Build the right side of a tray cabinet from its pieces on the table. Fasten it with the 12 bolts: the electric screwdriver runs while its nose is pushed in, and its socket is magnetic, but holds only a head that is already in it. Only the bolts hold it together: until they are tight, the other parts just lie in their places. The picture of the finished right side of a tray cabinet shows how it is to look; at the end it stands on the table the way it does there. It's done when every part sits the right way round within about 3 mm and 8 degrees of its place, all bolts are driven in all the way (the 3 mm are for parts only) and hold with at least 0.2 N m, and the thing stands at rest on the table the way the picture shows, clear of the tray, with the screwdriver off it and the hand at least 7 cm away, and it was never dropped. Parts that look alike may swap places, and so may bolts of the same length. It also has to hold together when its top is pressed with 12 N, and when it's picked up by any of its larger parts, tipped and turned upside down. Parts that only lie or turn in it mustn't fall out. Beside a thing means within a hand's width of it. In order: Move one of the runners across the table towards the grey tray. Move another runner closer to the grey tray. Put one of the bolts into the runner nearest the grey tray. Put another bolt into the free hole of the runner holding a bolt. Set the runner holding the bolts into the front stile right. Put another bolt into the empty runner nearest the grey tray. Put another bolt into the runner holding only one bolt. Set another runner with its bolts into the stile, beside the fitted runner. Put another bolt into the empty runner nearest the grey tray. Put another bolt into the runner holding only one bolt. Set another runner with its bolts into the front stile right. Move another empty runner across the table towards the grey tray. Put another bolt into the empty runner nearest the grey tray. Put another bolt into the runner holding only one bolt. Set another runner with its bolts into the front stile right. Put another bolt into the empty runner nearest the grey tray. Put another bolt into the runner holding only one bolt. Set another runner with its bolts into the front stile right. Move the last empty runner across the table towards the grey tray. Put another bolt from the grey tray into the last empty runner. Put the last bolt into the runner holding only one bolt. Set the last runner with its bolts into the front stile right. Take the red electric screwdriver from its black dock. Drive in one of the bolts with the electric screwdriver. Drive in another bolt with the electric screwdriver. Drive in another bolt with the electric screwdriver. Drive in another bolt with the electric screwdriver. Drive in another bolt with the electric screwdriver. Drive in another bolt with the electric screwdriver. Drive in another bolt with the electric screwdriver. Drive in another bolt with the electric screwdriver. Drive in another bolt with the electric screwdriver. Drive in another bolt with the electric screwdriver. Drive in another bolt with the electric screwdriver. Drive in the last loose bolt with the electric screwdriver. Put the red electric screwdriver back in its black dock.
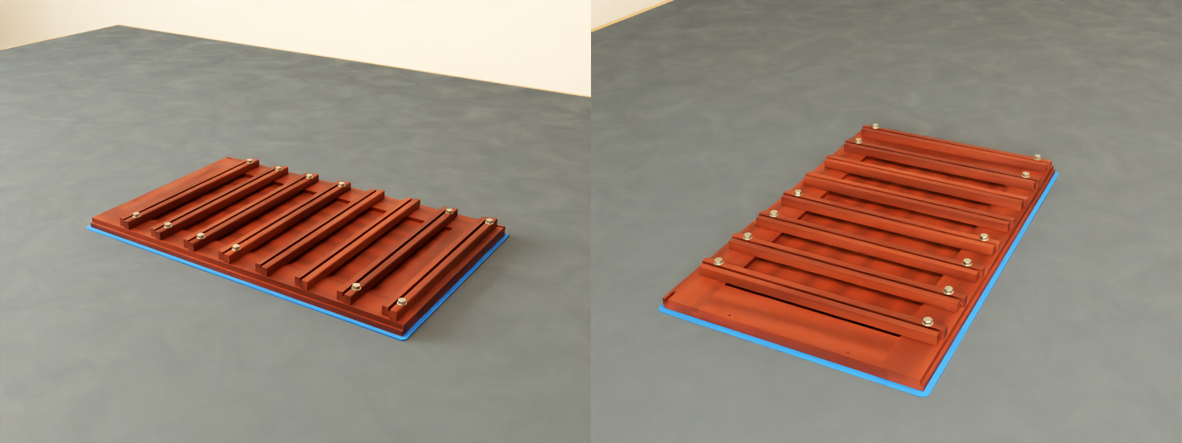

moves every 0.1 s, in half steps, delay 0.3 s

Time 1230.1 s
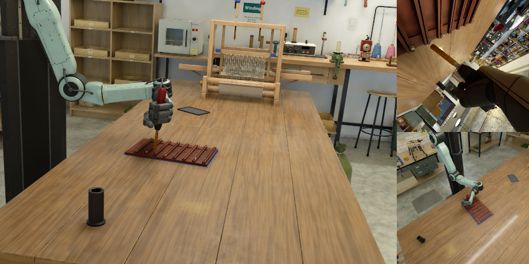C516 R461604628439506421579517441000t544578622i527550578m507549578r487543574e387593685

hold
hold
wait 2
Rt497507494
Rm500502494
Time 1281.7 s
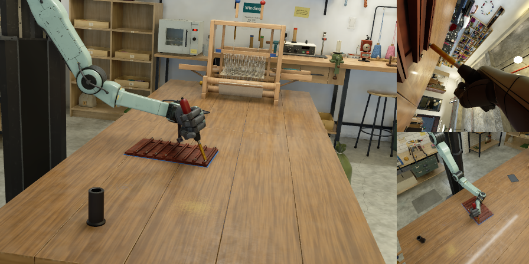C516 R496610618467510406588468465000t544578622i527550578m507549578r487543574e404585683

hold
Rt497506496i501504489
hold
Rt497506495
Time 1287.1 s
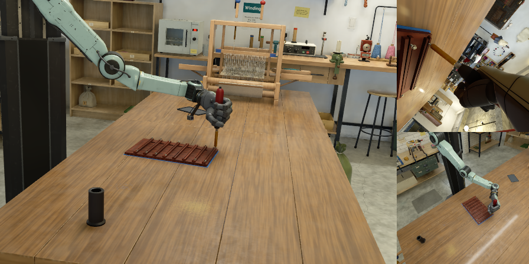C516 R524607652487508401599512488000t544578622i527550578m507549578r487543574e421571696

hold
hold
hold
hold
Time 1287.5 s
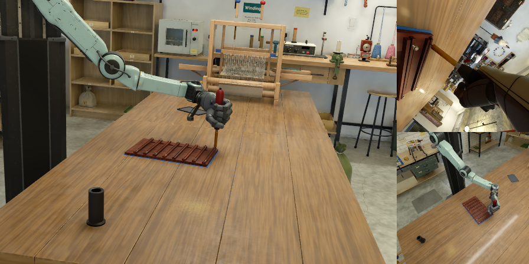C516 R525608652487509401599512488000t544578622i527550578m507548578r487543574e421571696

Rm499502495
R497506500
Ri501504489
hold
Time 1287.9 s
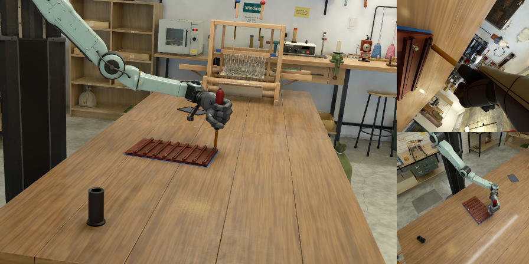C516 R525608651487509401599512488000t544578622i527550578m507548578r487543574e421571696

Rt497506495
R500506500m500502495
hold
hold
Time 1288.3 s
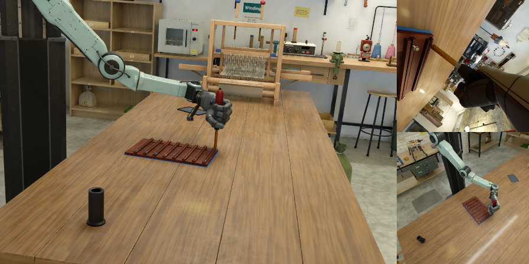C516 R524608652487509401599512488000t544578622i527550578m506549578r487543574e421571696

hold
Rm501502495
Rt497506497
R497506500
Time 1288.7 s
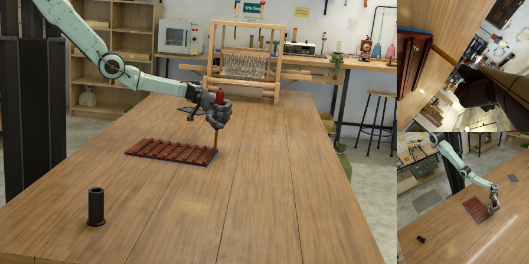C516 R525608652487509401599512488000t544578621i527550578m507549578r487543574e421571696

hold
hold
hold
Rt498506496
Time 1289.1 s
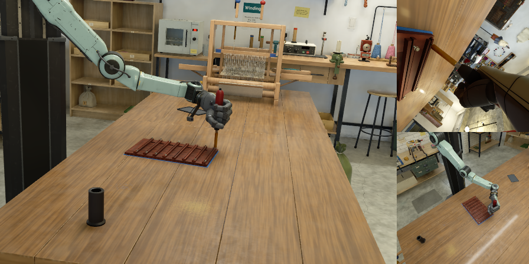C516 R525609652487509401599512488000t544578622i527550578m507549578r487543574e421571696

R500506500
hold
Ri500504488
Rm500502495
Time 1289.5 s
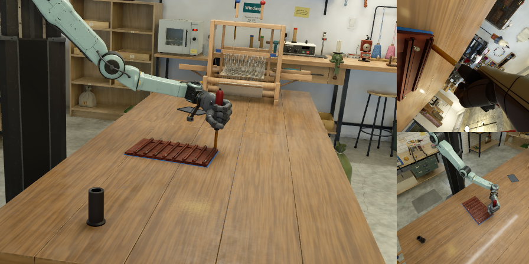C516 R525609652487509401599512488000t544578622i527550578m507549578r487543574e421571696

R497506500t497506495
hold
Rr499507490
Rt498506496i501504488
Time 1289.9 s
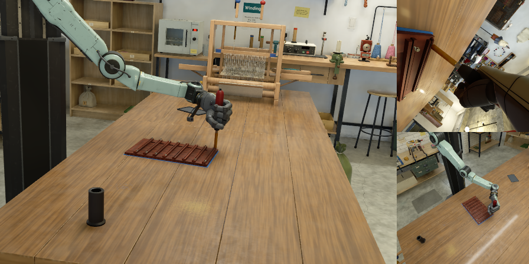C516 R525609652487509401599512488000t544578622i527550578m507549578r487543574e421571696

hold
R500506500
hold
hold
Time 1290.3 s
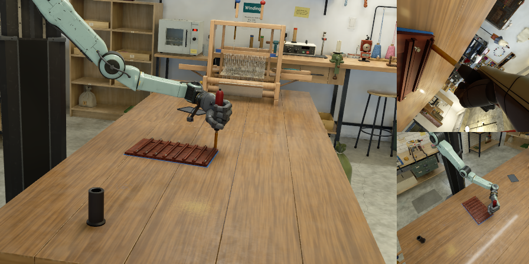C516 R524609652487509401599512488000t544578622i527550578m507549578r487543574e421571696

R497506500
Ri502504489m499501495r500507489
hold
hold
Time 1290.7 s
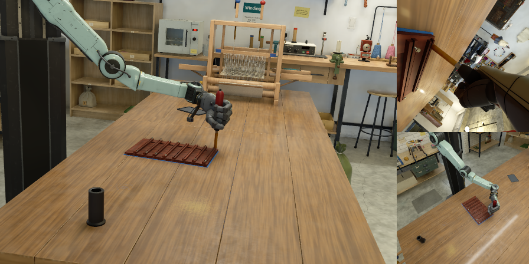C516 R525609652487509401599512488000t544578622i527550578m507549578r487543574e422571696

hold
R500506500
Rm500502495
hold
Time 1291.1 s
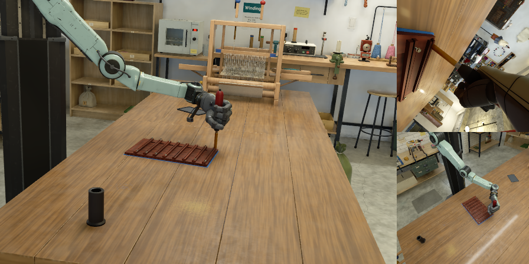C516 R524609652487509401599512488000t544578622i527550578m506549578r487543574e421571696

hold
R497506500m501501495
Rt498506497
hold
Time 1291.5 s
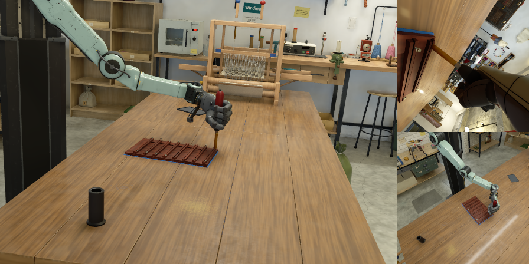C516 R525609652488509401599512489000t544578622i527550578m507549578r487543574e422571696

Ri501504488
hold
hold
Rt498507495
hold
hold
Rt497507495
Rm500501494
hold
Rr499506489
Rt497507495
hold
Rt497507494
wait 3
Rm500501495
Rt498506496
hold
Rr499506488
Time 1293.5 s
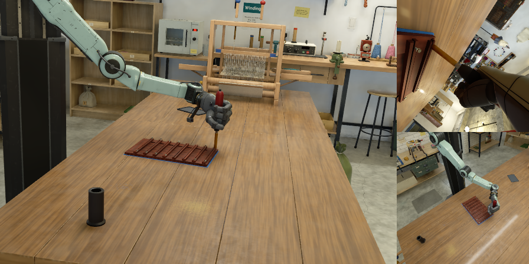C516 R525610652487509401599512488000t544578621i527550578m507548578r487543574e422571696

hold
hold
hold
hold
hold
Rt498506497i500504489r500507489
hold
hold
hold
Ri501504488
hold
Rt497506495
hold
hold
hold
hold
hold
Ri502504488
hold
hold
hold
hold
hold
Rt498506496
Rm500502495
hold
hold
Ri501504489
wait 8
Rr499507489
hold
hold
hold
Rt498506497
hold
hold
hold
R499504501
R499500501t497506495
R491496505494500494500
R476496512492500480500
R461498515488502467500
R456500517487502463500
R456504517487500463500
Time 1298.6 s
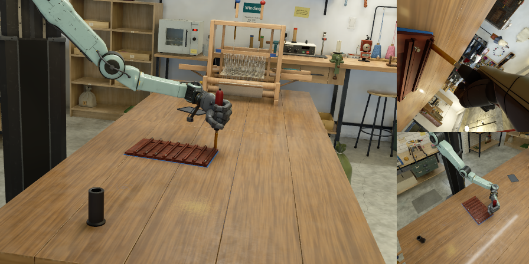C516 R524609652488508401599510488000t544578622i527550578m507549578r487543574e420572696

R457506516487500463500
R464506512489502469500i500504488
R481500507492502483500
R494492503
